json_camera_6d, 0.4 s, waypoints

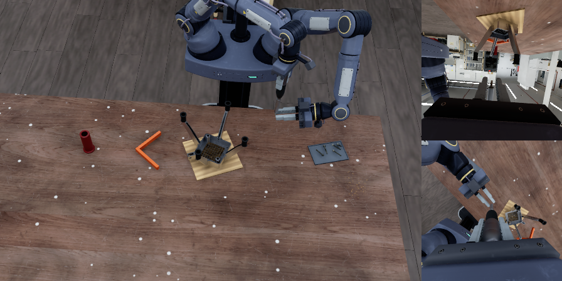R 249 -201 1699, -3 59 81, -59 64 -49, 31. L 257 -98 1840, -98 7 19, -6 81 -58, 19. Base. Camera 1661, 2 -59 -81
{"right": {"position": [0.249, -0.201, 1.699], "rotation": [0.807, 0.490, -0.331, -0.590, 0.642, -0.489], "gripper": 0.031}, "left": {"position": [0.257, -0.098, 1.840], "rotation": [0.193, 0.584, 0.788, -0.060, 0.809, -0.585], "gripper": 0.019}, "base": [0.000, 0.000, 0.000]}

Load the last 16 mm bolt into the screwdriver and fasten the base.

{"right": {"position": [0.244, -0.200, 1.699], "rotation": [0.807, 0.489, -0.332, -0.590, 0.642, -0.489], "gripper": 0.000}, "left": {"position": [0.310, -0.093, 1.844], "rotation": [0.269, 0.604, 0.751, -0.068, 0.789, -0.610], "gripper": 0.019}, "base": [0.000, 0.000, 0.000]}
